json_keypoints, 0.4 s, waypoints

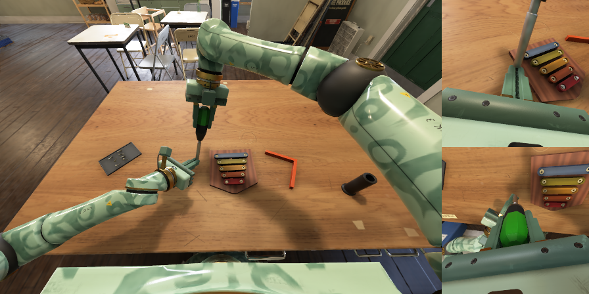R 503 53 217, -29 21 -93, 13 -96 -25, 34. L 449 90 75, 70 -50 -51, -57 -82 1, 3. Base. Camera 167 -1 542, 60 -1 -80, -1 -100 0
{"right": {"points": [538.1, 28.3, 328.9, 499.6, 78.9, 223.6, 506.8, 27.0, 209.9]}, "left": {"points": [365.0, 149.8, 135.5, 443.0, 81.0, 74.7, 456.0, 99.5, 74.5]}, "base": [0.0, 0.0, 0.000]}

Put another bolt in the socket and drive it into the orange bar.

{"right": {"points": [538.4, 27.3, 333.1, 501.9, 62.0, 223.7, 504.5, 42.8, 218.6]}, "left": {"points": [365.2, 149.0, 138.1, 444.4, 81.0, 77.9, 456.1, 97.8, 77.9]}}
